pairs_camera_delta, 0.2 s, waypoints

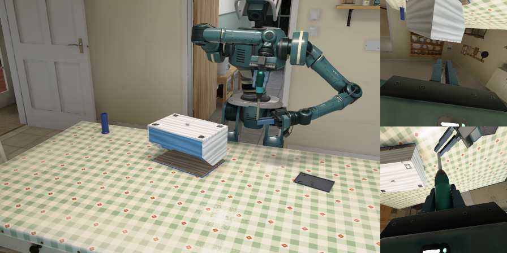R 294 -175 1459, -21 98 -4, 88 17 -44, 34. L 307 -21 1530, -99 11 -7, 10 34 -93, 11. Base. Camera 757, 0 -93 -36

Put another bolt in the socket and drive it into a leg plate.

R: position x=+0 y=-1 z=+0 grip=-33 | L: position x=+1 y=+0 z=+0 rotation rx=-0.1 ry=+0.0 rz=+0.0 grip=-2 | base forward=+0 left=+0 turn_left=+0.0
